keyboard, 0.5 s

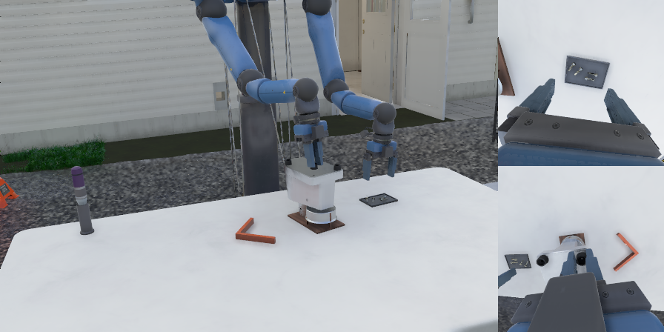R 175 483 1499, 9 99 -14, -86 0 -51, 21. L 428 615 1720, -7 100 0, 93 7 37, 94. Base. Camera 1480, -2 31 95, 100 6 0

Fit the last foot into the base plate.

R> f1 x20 L> d5 f5 w2 e1 l4
